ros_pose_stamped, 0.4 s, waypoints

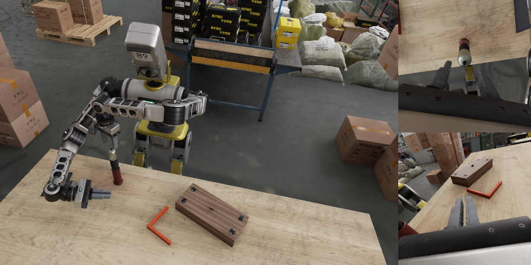R 492 -61 145, -33 92 -21, 94 34 0, 7. L 316 -117 270, 0 -1 -100, -38 -93 1, 52. Base. Camera 1074 384 1077, -75 -11 -65, -20 98 7
right_pose: {position: {x: 0.4918, y: -0.0612, z: 0.1447}, orientation: {x: -0.446, y: -0.639, z: -0.360, w: 0.513}}
right_gripper: {position: 0.0071}
left_pose: {position: {x: 0.3164, y: -0.1165, z: 0.2704}, orientation: {x: 0.981, y: -0.192, z: 0.001, w: 0.003}}
left_gripper: {position: 0.0516}
base: {forward: 0.0000, left: 0.0000, turn_left: 0.000}

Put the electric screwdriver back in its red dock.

right_pose: {position: {x: 0.4918, y: -0.0613, z: 0.1448}, orientation: {x: -0.446, y: -0.639, z: -0.359, w: 0.514}}
right_gripper: {position: 0.0086}
left_pose: {position: {x: 0.3165, y: -0.1165, z: 0.2730}, orientation: {x: 0.981, y: -0.192, z: 0.000, w: 0.002}}
